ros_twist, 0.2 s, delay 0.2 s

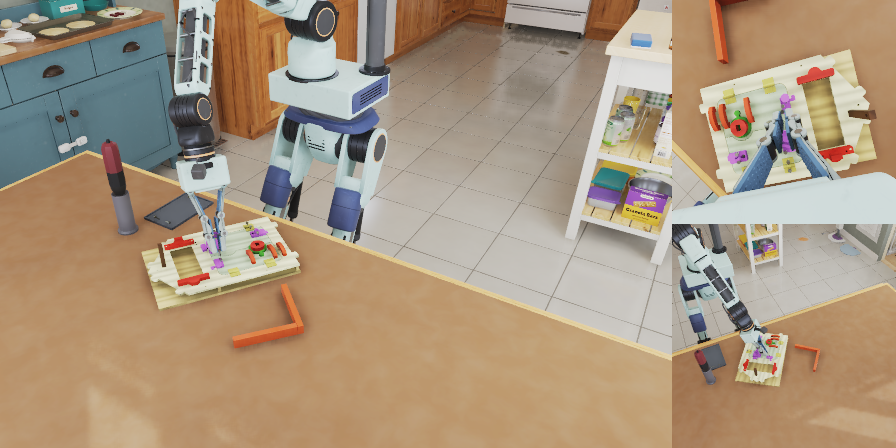R 610 149 62, 18 28 -94, 85 -53 1, 6. Base. Camera 1338 923 773, -71 -46 -54, -54 84 0

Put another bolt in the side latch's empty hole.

twist: {linear: {x: 0.000, y: 0.001, z: -0.005}, angular: {x: 0.00, y: 0.00, z: 0.00}}
gripper: {position: 0.006}
cmd_vel: {linear: {x: 0.000, y: 0.000}, angular: {z: 0.00}}
